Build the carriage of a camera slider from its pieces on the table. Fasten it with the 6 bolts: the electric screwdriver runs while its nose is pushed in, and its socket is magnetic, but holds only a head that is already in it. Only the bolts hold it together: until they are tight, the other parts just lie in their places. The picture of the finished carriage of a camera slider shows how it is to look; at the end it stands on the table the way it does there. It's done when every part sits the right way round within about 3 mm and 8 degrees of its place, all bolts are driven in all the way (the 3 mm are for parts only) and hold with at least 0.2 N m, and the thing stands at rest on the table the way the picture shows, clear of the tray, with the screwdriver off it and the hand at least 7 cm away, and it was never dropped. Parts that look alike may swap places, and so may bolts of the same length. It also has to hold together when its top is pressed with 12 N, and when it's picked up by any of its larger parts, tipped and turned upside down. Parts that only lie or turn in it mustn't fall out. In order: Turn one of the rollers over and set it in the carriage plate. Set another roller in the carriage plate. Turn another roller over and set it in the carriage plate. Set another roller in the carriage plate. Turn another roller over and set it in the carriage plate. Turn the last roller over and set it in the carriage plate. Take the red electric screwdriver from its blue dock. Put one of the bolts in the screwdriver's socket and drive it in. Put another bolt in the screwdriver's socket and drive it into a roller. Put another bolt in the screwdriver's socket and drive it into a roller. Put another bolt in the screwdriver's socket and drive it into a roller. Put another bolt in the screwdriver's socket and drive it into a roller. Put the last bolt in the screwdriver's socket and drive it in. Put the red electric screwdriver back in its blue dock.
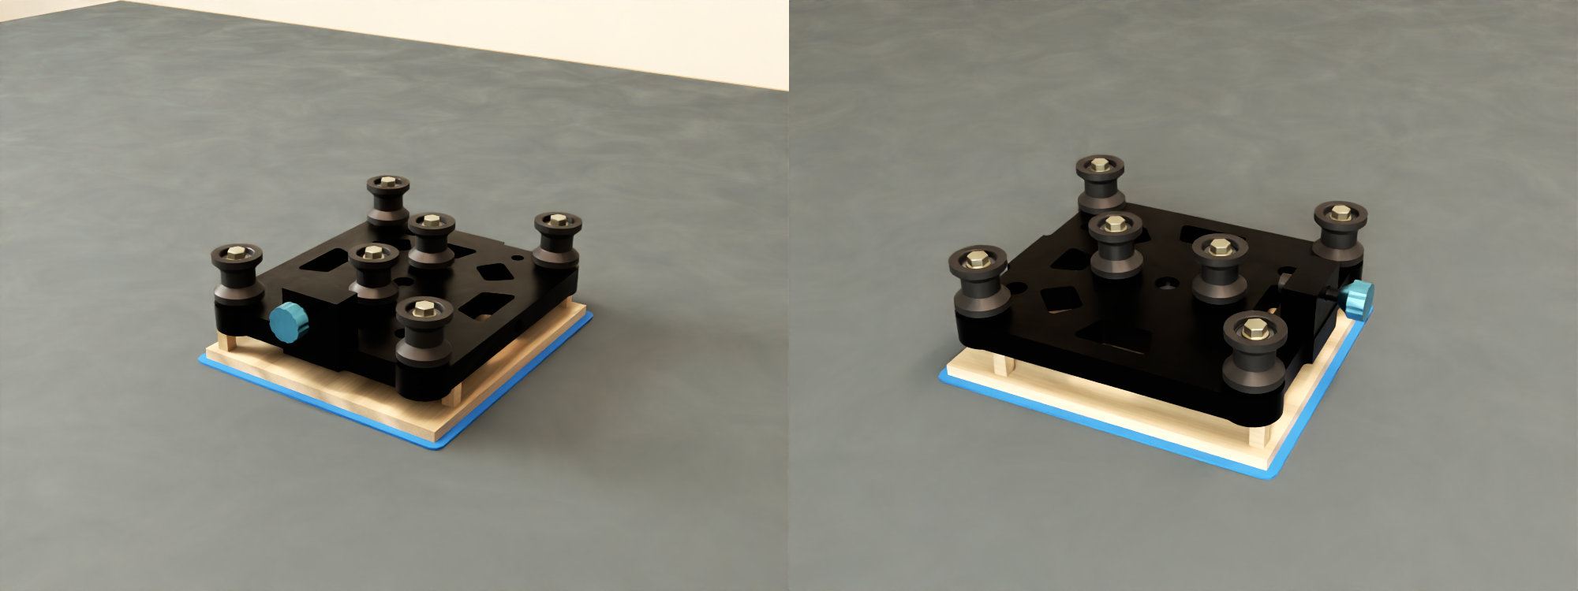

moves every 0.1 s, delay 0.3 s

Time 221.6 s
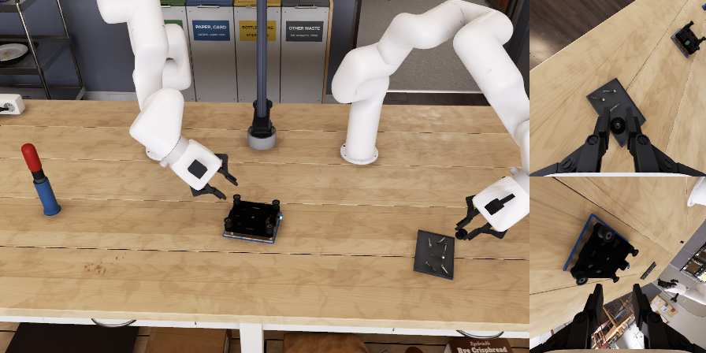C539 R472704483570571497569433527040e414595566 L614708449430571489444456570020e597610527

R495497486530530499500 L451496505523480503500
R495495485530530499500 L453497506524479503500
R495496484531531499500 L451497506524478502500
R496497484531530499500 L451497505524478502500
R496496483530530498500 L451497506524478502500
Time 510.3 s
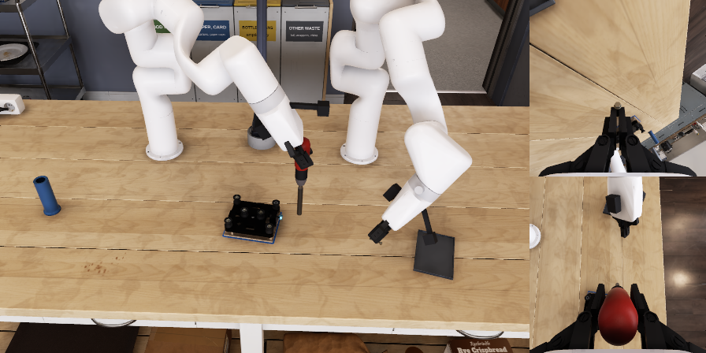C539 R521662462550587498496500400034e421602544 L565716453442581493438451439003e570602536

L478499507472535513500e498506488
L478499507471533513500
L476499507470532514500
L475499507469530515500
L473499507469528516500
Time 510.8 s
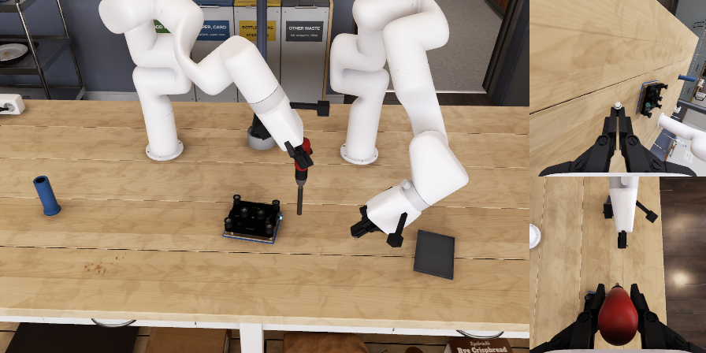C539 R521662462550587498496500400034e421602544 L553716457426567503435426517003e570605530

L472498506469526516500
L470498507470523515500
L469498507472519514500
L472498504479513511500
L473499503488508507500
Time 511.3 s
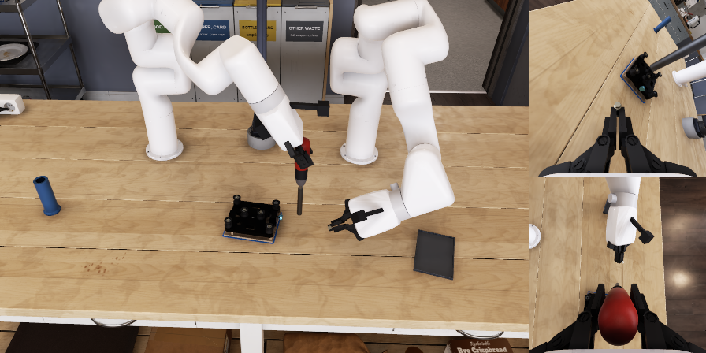C539 R521662462550587498496500400034e421602544 L539715460414549513481445581003e571609524

L478498502495504503500
L483498502498501501500
L491499500
L496500500
hold
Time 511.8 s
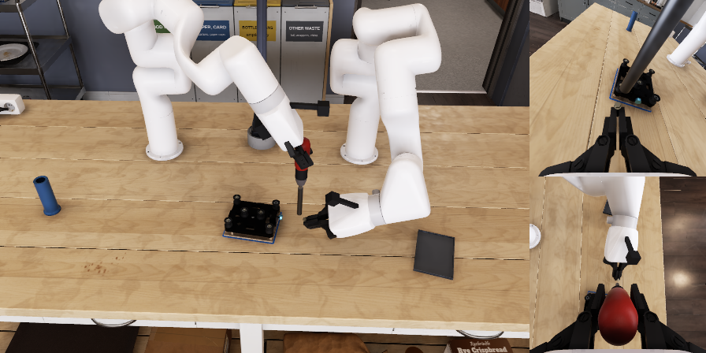C539 R521662462550587498496500400034e421602544 L524714462410540518504468595003e569610523

hold
hold
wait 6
R500502500
R500505500
R500507500
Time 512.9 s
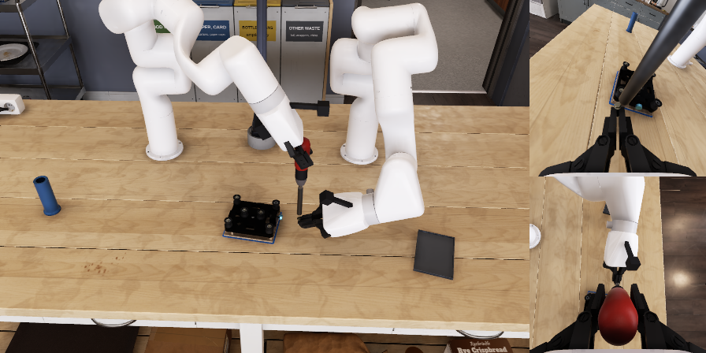C539 R521662462550587498496500400034e421602544 L523714462410540517504468595003e568610523

R500506500
R500504500
R500502500 L501500501
R500501500 L500499502
L500499503
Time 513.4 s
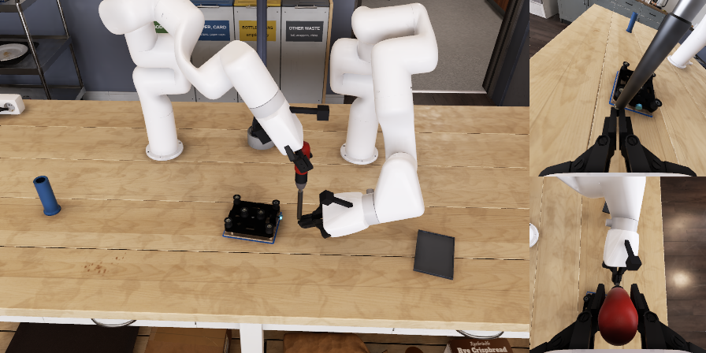C539 R521665462550587498496500400034e421602544 L523714462410540517503468595003e568610523

L500499503
R500500500500500500500 L500500502497501500500
L500500500491501501500
R499500499 L500500499486500501500
L500500498484500501500
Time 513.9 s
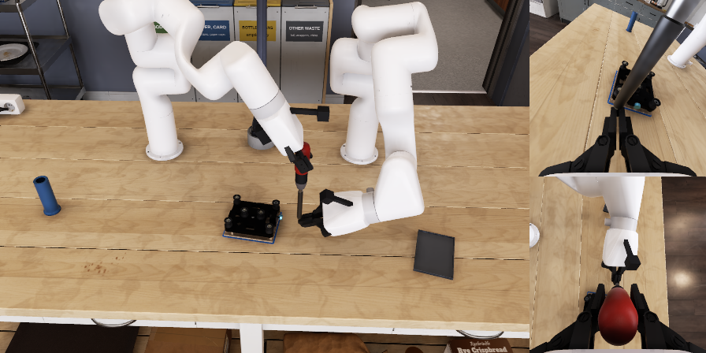C539 R521665462550587499496501400034e421602543 L523714463410541516504470595003e568609524

L500500497485500500500
L500500497487500500500
L500499497491500501500
L500499499495500501500
hold
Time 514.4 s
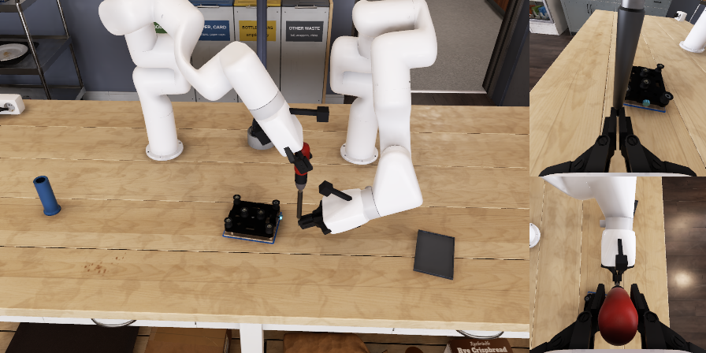C539 R520665462550587499496501400034e421602543 L523714462410543506504495600003e569607528

L500499500500500500500
hold
hold
hold
hold
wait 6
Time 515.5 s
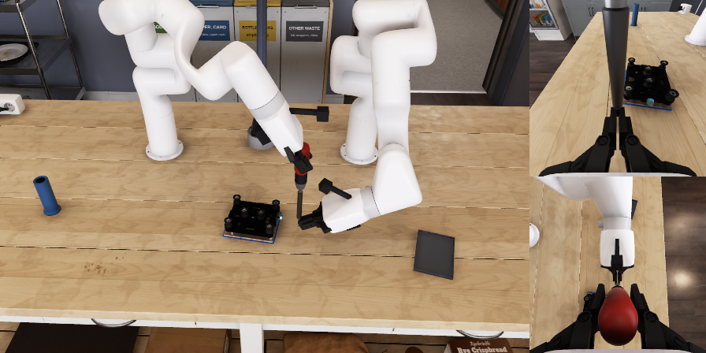C539 R520665462550587498496500400034e421602544 L523714462410543504504499600003e569606528

R500500500500498500500 L500499499500502501500
R500500500500495500500 L500499499500505501500
R500500501500491500500 L500500499500508500500e495507491
R500500501500486500500 L500500499500512500500
R500500500500483500500 L500499498500515500500
R500500500500482499500 L501499498500516500500
R499500500500483500500 L499499498500516500500
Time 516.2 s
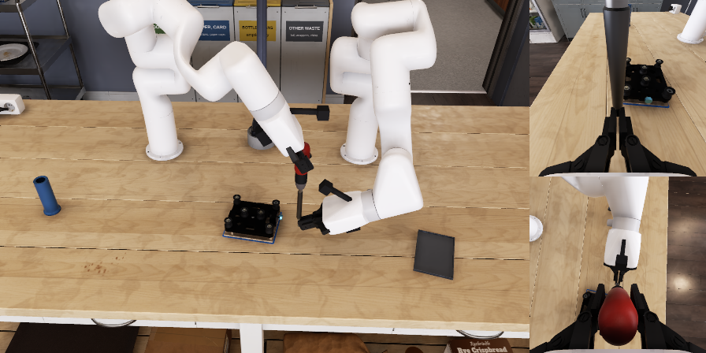C539 R521665463549587504509500400034e421604541 L523714461411543514516500599003e568609525

R499500500500483500500 L499500498500516500500
R500499501500483500500 L500501499501515500500
R500498500500483500500 L500501499501515500500
R500498500501482500500 L500501498500516500500
R499498500501482499500 L499501499500516500500
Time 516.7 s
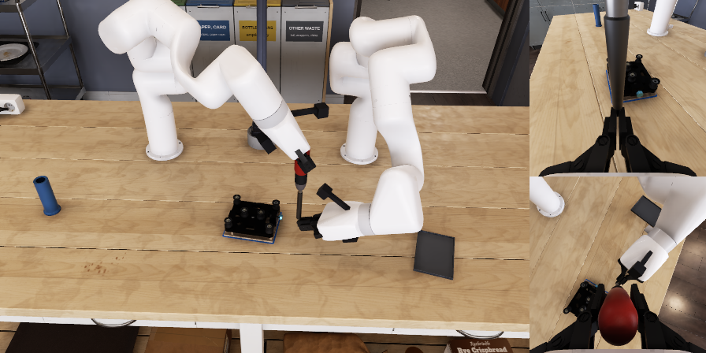C539 R520665463545587520540500408034e422609531 L522714460419543540544499590003e566617516

R499499500500486499500 L500501499500512500500
R500500500 L500501499500506501500
R500501500
R500500500500500500500 L499499500500500500500
hold
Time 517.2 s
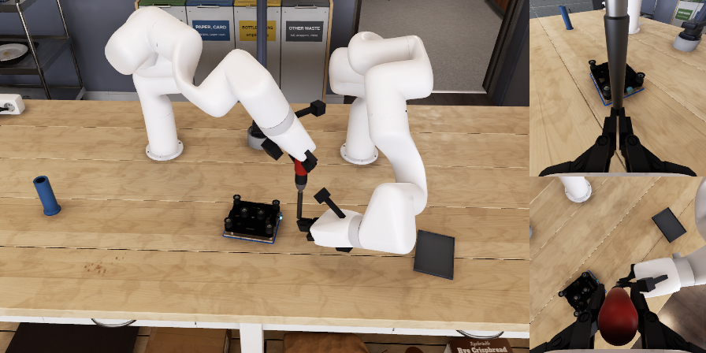C539 R520665463539587531563500422034e426616524 L522714459430542558563499577003e565625509

hold
R500500500 L500500500
hold
hold
hold
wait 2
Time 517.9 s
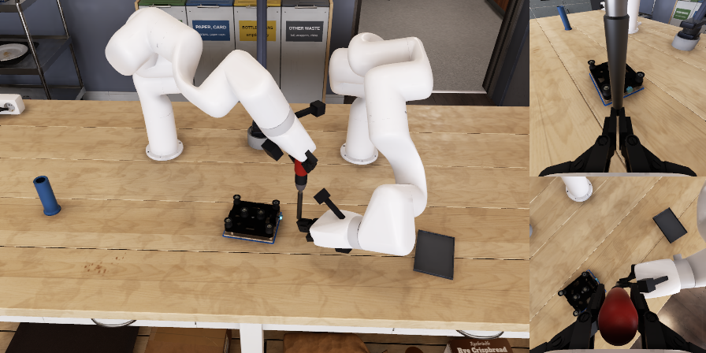C539 R520666463539587531563500422034e426616524 L522714459430543558563499577003e565625509

hold
L500500500500500500514
L500500500500500500508
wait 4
R500499501500501500500 L501500499
R499499503499507501500 L508501494
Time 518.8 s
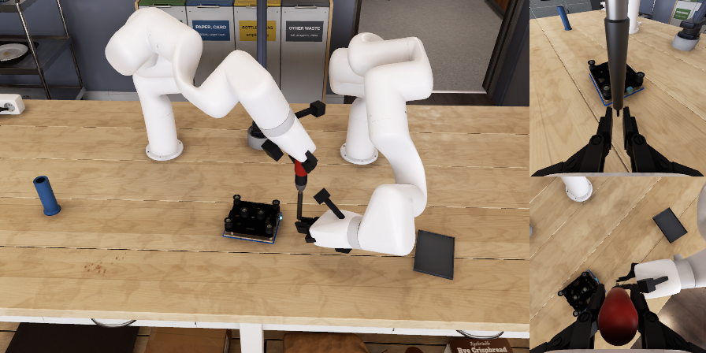C539 R520666463539587531563500422034e426616524 L522714459430543558563500577014e565625509

R497499507499515502500e487481519 L517501488
R496498509499524501500 L529497484
R495499511499532501500 L536490484
R494498513500537499500 L539484487e513505495
R491499515500537498500 L536482493
R486501522500525499500 L529481496
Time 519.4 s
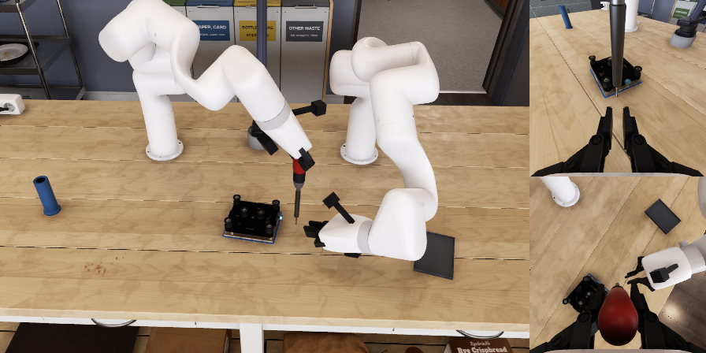C539 R519666466545588519539500408034e420605537 L531713454430543558563500577014e570628506

R484500532500510500500 L524484497
R483500535 L515488499
R485499534 L510493500
R486500529 L505496500
R488502525
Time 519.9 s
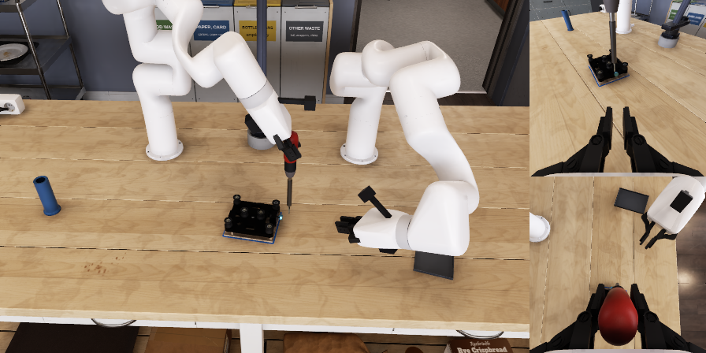C539 R513666479550586498496500400034e421596567 L547704451430543557563500577014e576628505

R492508518
R496511510
R497511505
R500506502
R500503500
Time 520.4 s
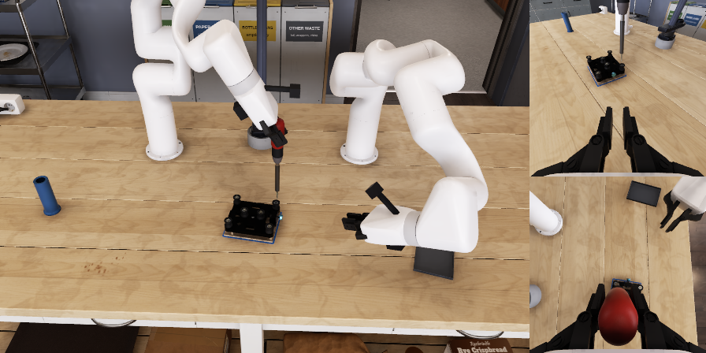C539 R507668492550587498496500400034e421596582 L549703451430543557563500577014e576628506

hold
hold
hold
hold
hold
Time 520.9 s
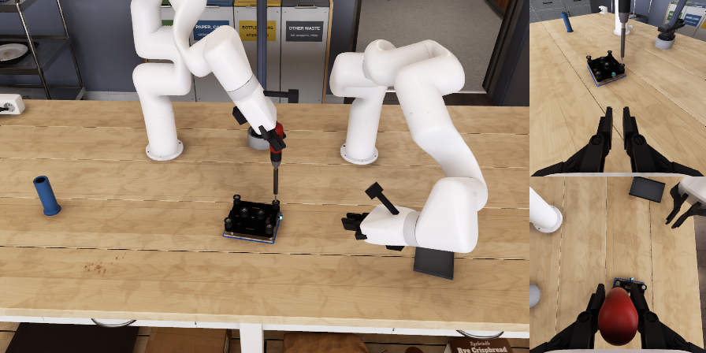C539 R506671493550587498496500400034e421596582 L549703451430543558563499577014e576628506

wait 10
R500500500
R501501499
R501502499
hold
R500501500
hold
R500502501
R500501500
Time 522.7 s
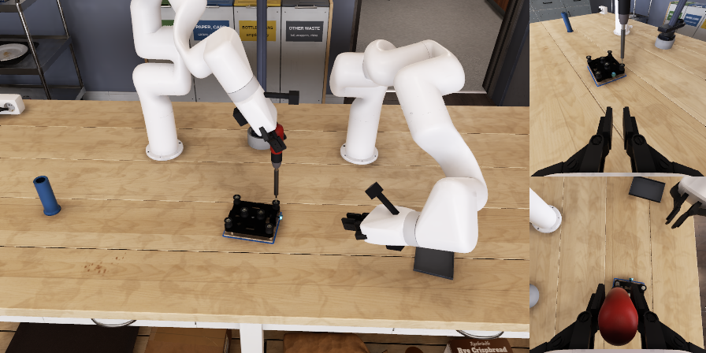C539 R507672492550587498496500400034e421596581 L549703451430543558563499577014e576628506

R499503500
R499504500
R500505500
R500504500
R500504500
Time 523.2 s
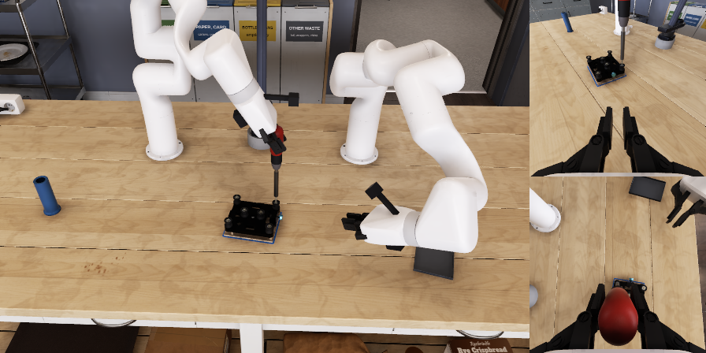C539 R507674492550587499496500400034e421596580 L549703451430543558563499577014e576628506

R500504501
R500504501
R500503500
R500501500
hold
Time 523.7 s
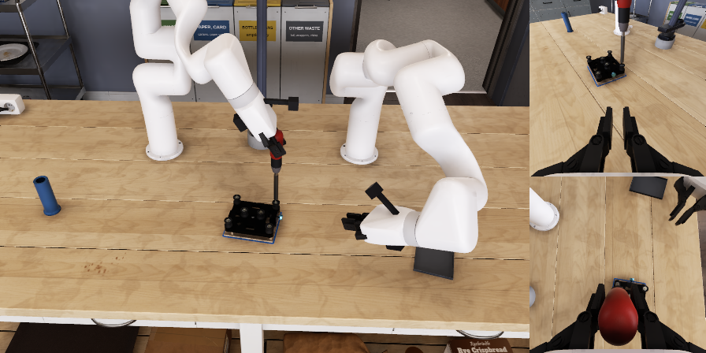C539 R507677493550587498496500400034e421596579 L549703451430543558563499577014e576628506

hold
hold
hold
hold
hold
hold
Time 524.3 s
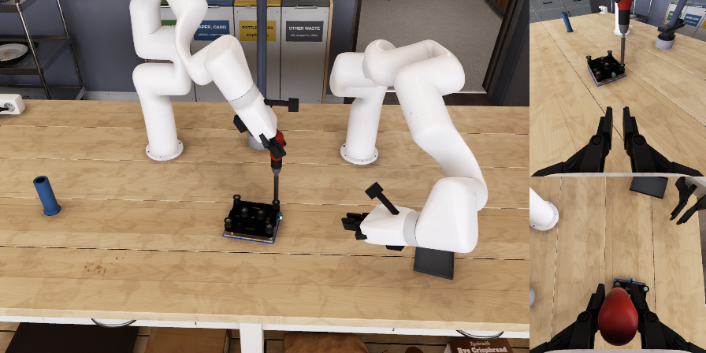C539 R507677493550587498496500400034e421596579 L549703451430543558563499577014e576628506

hold
hold
R500500500
R500501500
R500502500
R500502500
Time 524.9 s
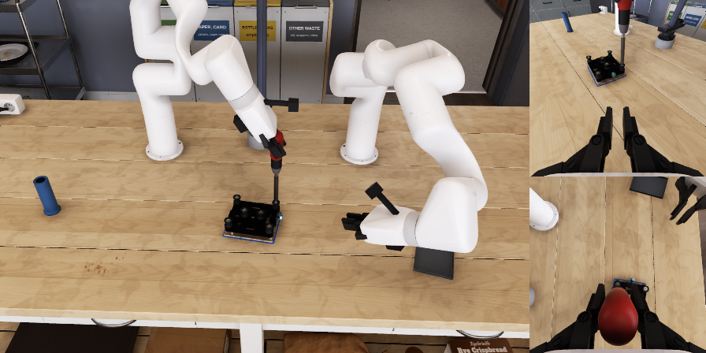C539 R507677493550587498496500400034e421596579 L549703451430543558563499577014e576628506

R500501500
hold
R500500499
hold
hold
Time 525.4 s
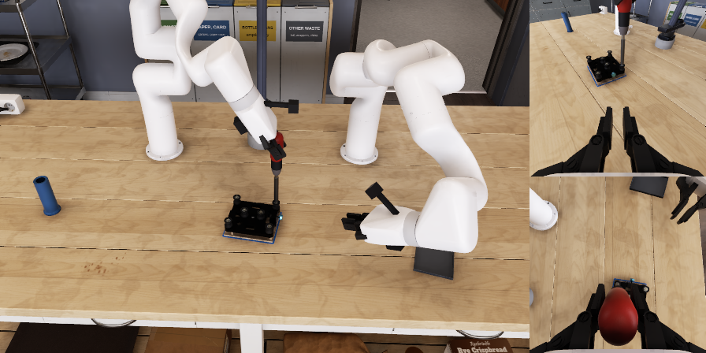C539 R507678493550587498496500400034e421596578 L549703451430543558563499577014e576628506

hold
hold
R499500501
hold
R499500501499500500500
hold
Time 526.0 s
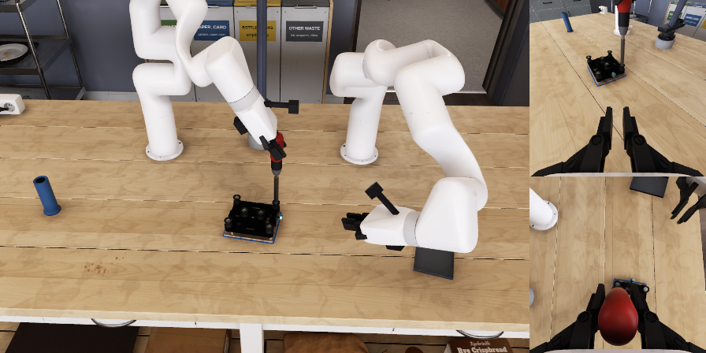C539 R507678492550587499496501400034e421596578 L549703451430543558563499577014e576628506

R500500500
hold
hold
R500501500
R500503500
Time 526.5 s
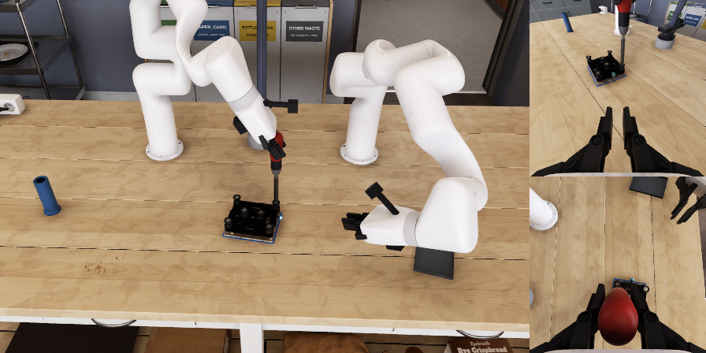C539 R507678493550587498496500400034e421596579 L549703451430543558563499577014e576628506

R500505500
R499506500
R499505501
R499505501
R499506501
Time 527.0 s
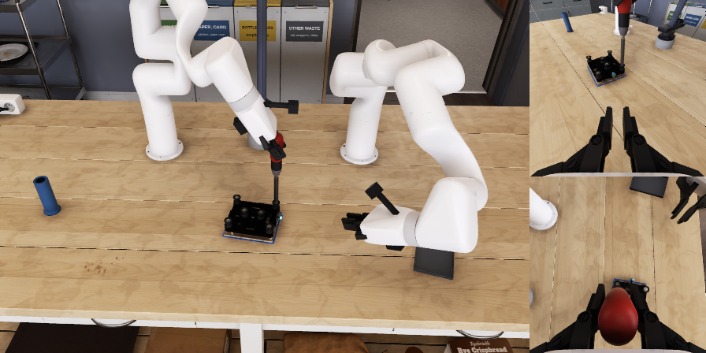C539 R507679493550587498496500400034e421596578 L549703451430543558563499577014e576628506

hold
hold
R499506501
hold
hold
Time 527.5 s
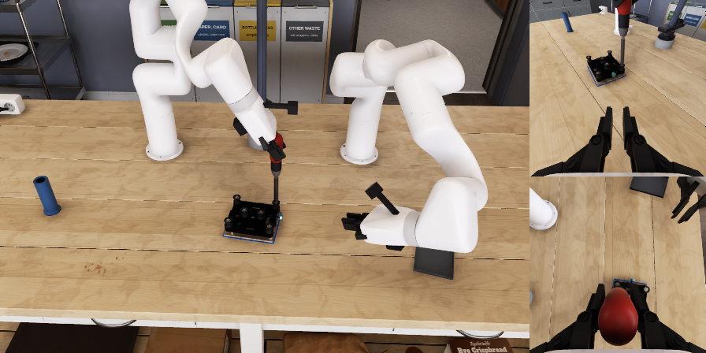C539 R507679493550586498496500400034e421596578 L549703451430543558563499577014e576628506

hold
hold
hold
hold
R500506501
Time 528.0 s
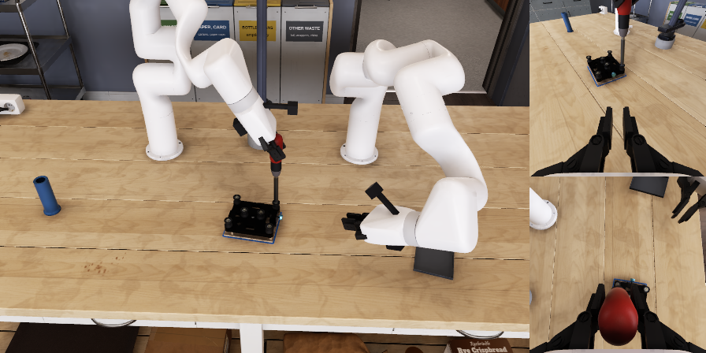C539 R506679493550586498496500400034e421596578 L549703451430543558563499577014e576628506

hold
hold
hold
R499506500
hold
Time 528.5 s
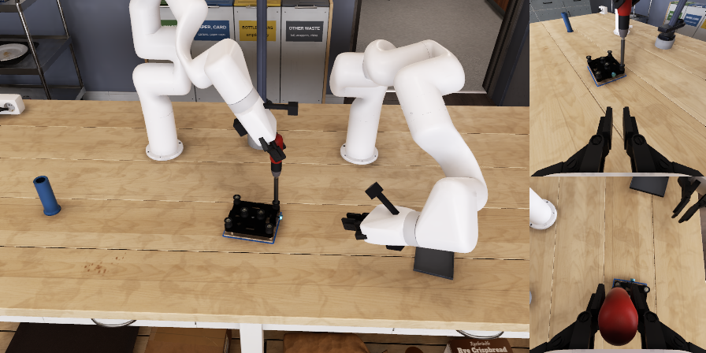C539 R507680493550587498496500400034e421596578 L549703451430543558563499577014e576628506

hold
hold
R499506501
hold
hold
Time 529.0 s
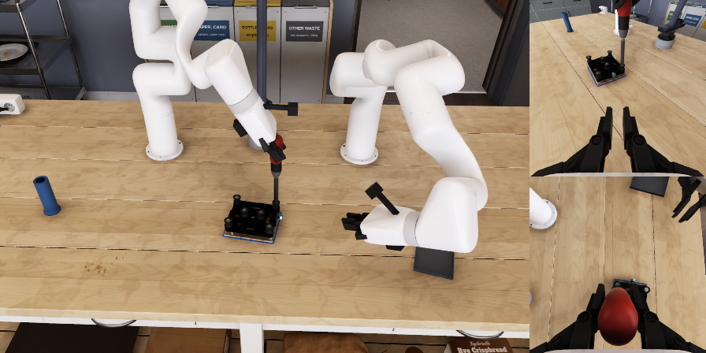C539 R507680493550587498496500400034e421596578 L549703451430543558563499577014e576628506

hold
R499506501
hold
hold
hold
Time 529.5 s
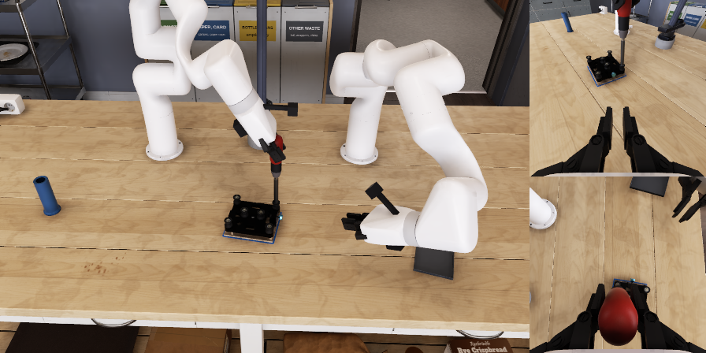C539 R507680493550587498496500400034e421596578 L549703451430543558563499577014e576628506

R499506501
hold
hold
R499506501
hold
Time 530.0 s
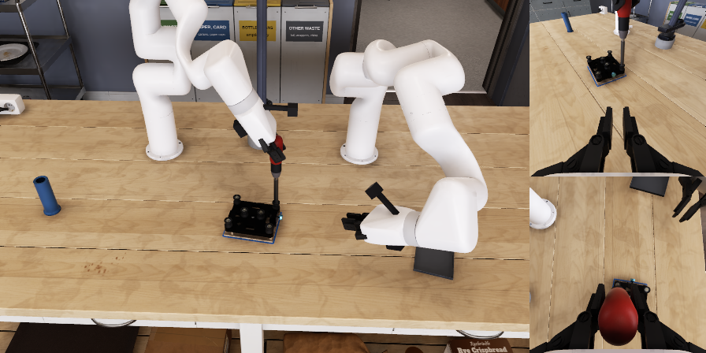C539 R507681493550586498496500400034e421596578 L549703451430543558563499577014e576628506

R499506501
R499506500
hold
R499507501
hold
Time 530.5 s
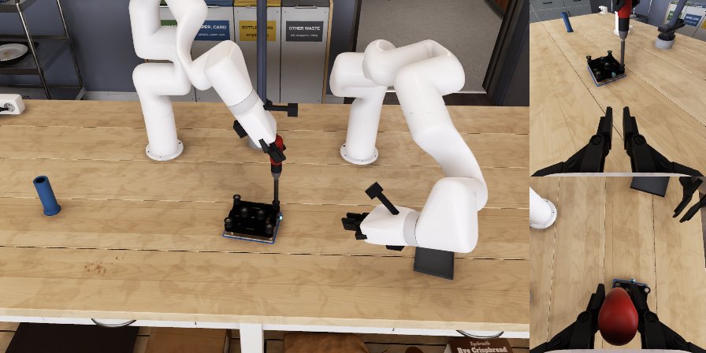C539 R507681493550586498496500400034e421596577 L549703451430543558563499577014e576628506

hold
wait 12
R499503501
R499494501
R499480500
R500465500e497501512
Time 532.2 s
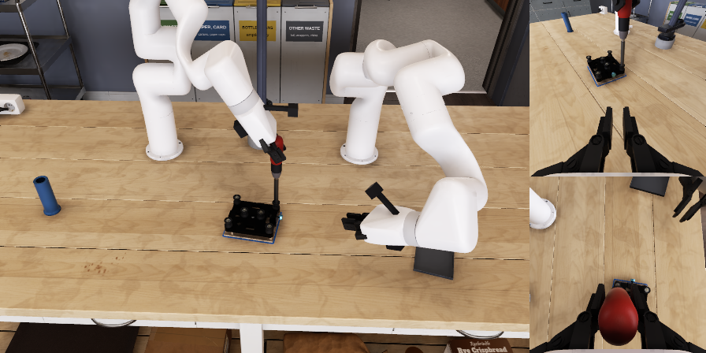C539 R507681493550586498496500400034e421596578 L549703451430543558563499577014e576628506

R498450499
R491448501
R480456501
R465471501
R452484501
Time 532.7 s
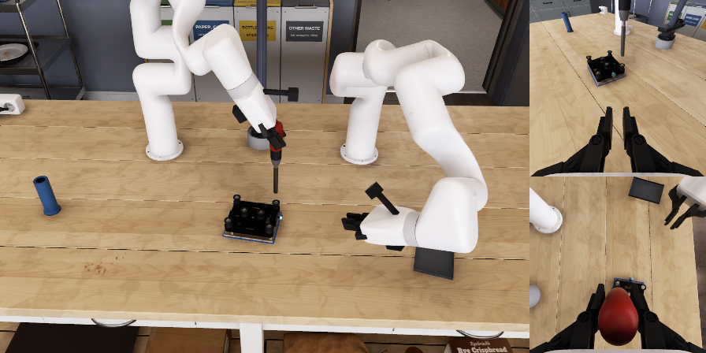C539 R505665493550587498496500400034e420596585 L549703451430543558563499577014e576628505

R448493502
R447495502
R446496501
R447497501
R447497502
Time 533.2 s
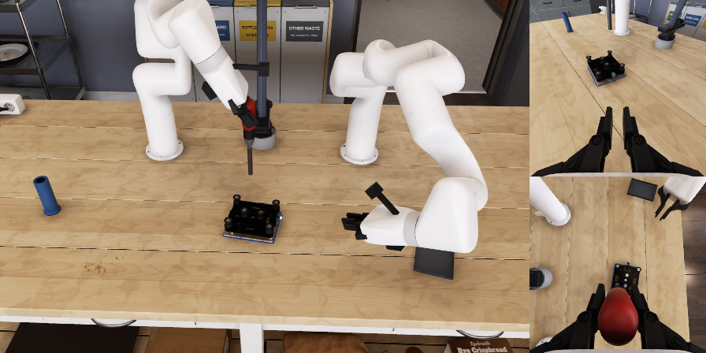C539 R484654494550587498496499400034e418599598 L549703451430543558563499577014e576628506

R447497502
R446496502
R445497502
R446497502
R447498503
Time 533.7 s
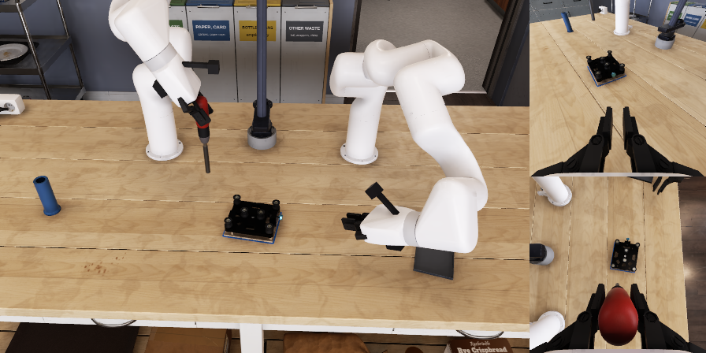C539 R455654495550587498496499400034e418601603 L549703451430543558563499577014e576628506

R446497503
R447497503
R444496502
R445496501
R448497501
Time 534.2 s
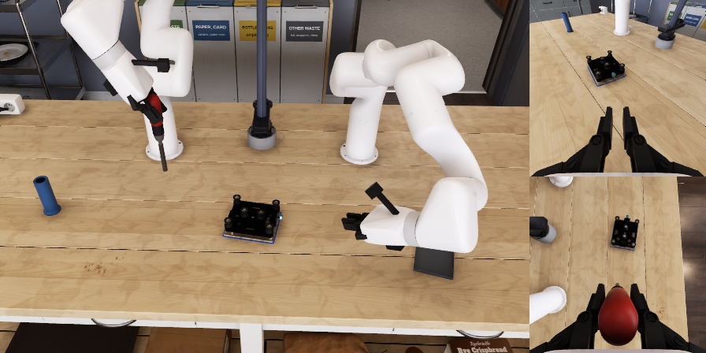C539 R427653496550587498496499400034e417601601 L549703451430543558563499577014e576628506

R448497502
R446497502
R447498502
R447498502
R448498503
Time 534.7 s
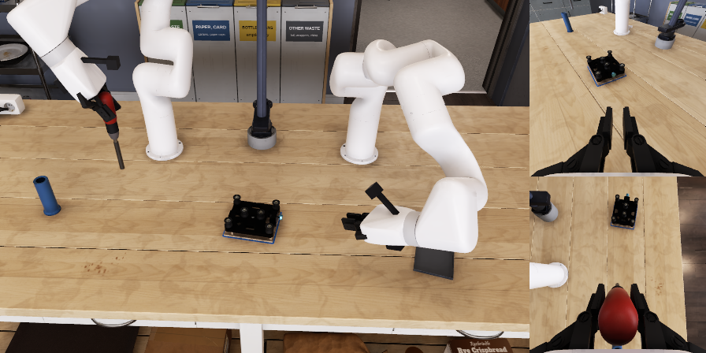C539 R397651497550587497496499400034e414597592 L549703451430543558563499577014e576628506

R448498502
R449499502
R449499502
R451500502
R455503502
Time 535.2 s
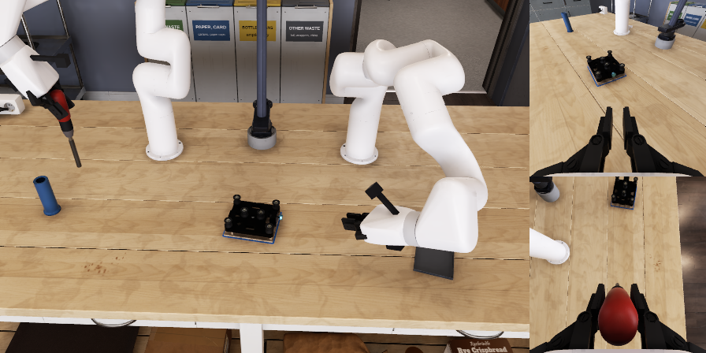C539 R368651498550587497496499400034e407595576 L549703451430543558563499577014e576628506

R465509502
R477515501
R488518500
R496515499
R498511500
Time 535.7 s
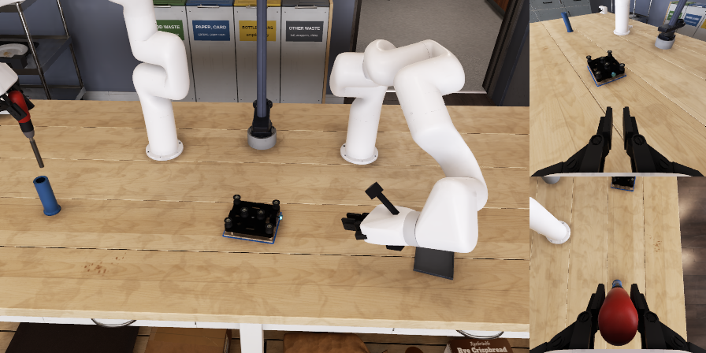C539 R345653500550587498496499400034e399597561 L549703451430543558563499577014e576628506

hold
hold
hold
hold
hold
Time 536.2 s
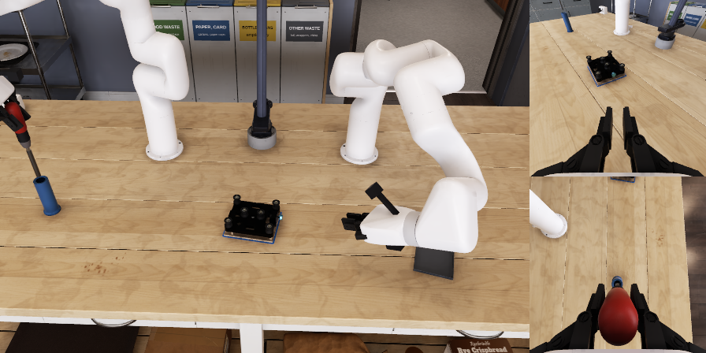C539 R343660499550587498496499400034e398598561 L549703451430543558563499577014e576628506

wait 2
R500500500
R500503500
R500506500
R500509500
R500512500500499501500
R500514500
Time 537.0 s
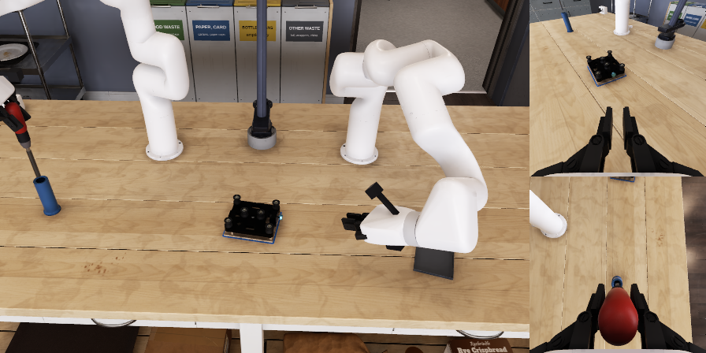C539 R343661499550587498496499400034e398598561 L549703451430543558563499577014e576628506

R500515500500500500500
R500519500
R500525501
R500528500
R500530500
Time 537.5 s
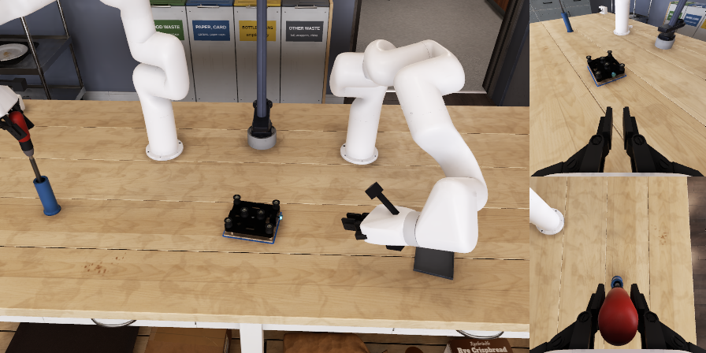C539 R343667499549587498497499400034e398598560 L549703451430543558563499577014e576628506

R500528500
R500523500
R500518500
R500514501
R499509500
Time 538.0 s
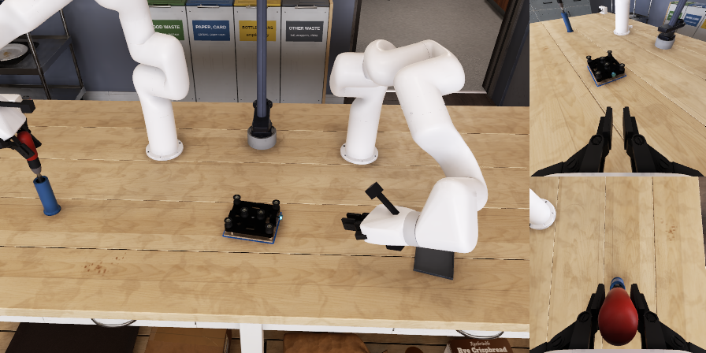C539 R343683499550587498497500400034e397598557 L549703451430543558563499577014e576628506

R500506500
R500506500
R500504500
R500502500
hold
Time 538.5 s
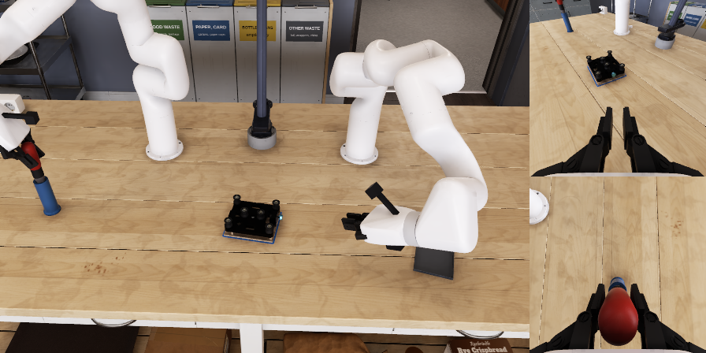C539 R343690500549587498497500400034e396599556 L549703451430543558563499577014e576628506

hold
hold
R500502500500500500525
hold
hold
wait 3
